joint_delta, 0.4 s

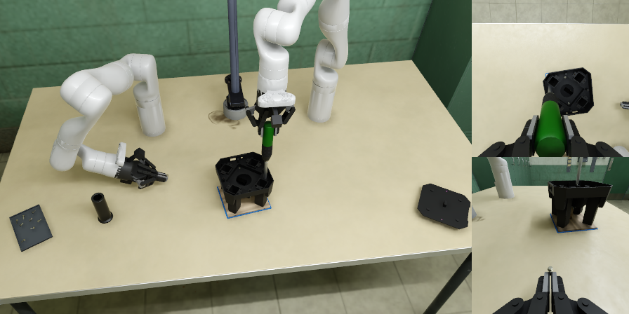R joints -13 64 36 119 117 -91 13, 359 -296 53, 0 88 -47, 100 0 0, 2. L joints 35 25 -1 70 0 85 -36, 458 40 329, 0 -1 -100, 0 -100 1, 31. Camera 1292 -143 1121, -68 7 -73, 12 99 -1

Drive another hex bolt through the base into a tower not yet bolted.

R500500500500500500500499 L501497500501501500499490
